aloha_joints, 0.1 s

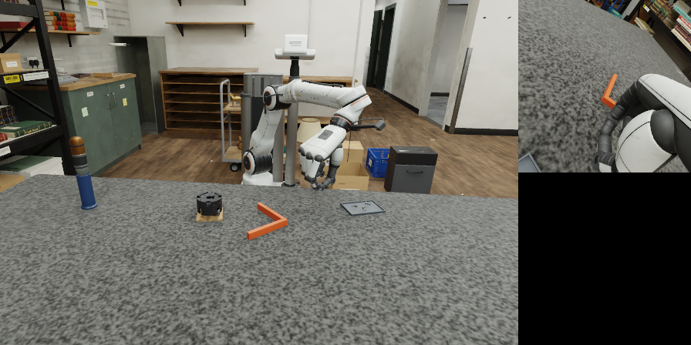R joints -38 19 70 -72 105 53, 621 260 71, 4 -3 -100, 69 -72 5, 0, tips 24 57 155, 26 74 157, 9 63 94, -14 60 84, -30 57 76. Torso joints 130. Base. Camera 1559 175 487, -93 -10 -36, -11 99 1
[-0.665, 0.333, 1.226, -1.264, 1.825, 0.922, 0.00, 0.024, 0.057, 0.155, 0.026, 0.074, 0.157, 0.009, 0.063, 0.094, -0.014, 0.060, 0.084, -0.030, 0.057, 0.076, 0.130, 0.000, 0.000, 0.000]

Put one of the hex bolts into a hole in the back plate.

[-0.605, 0.309, 1.248, -1.307, 1.855, 0.925, 0.00, 0.025, 0.060, 0.153, 0.027, 0.072, 0.156, 0.009, 0.062, 0.095, -0.014, 0.060, 0.084, -0.030, 0.057, 0.076, 0.130, 0.000, 0.000, 0.000]
